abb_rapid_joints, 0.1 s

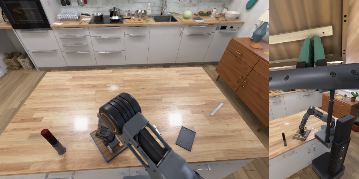R joints -43 55 104 -32 27 127, 406 257 30, 14 -20 -97, -82 -57 0, 6. Torso joints 555. Base. Camera 23 161 829, 73 -5 -68, -7 -100 0
MoveAbsJ [-42.7,54.5,103.6,-31.9,27.0,127.2], vmax, fine, tool0;
g_MoveTo 6.0;
Set_torso [555.4];
Set_base [0.0,0.0,0.0];

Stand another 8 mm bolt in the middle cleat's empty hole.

MoveAbsJ [-42.7,54.8,103.5,-32.0,26.9,127.3], vmax, fine, tool0;
g_MoveTo 0.4;
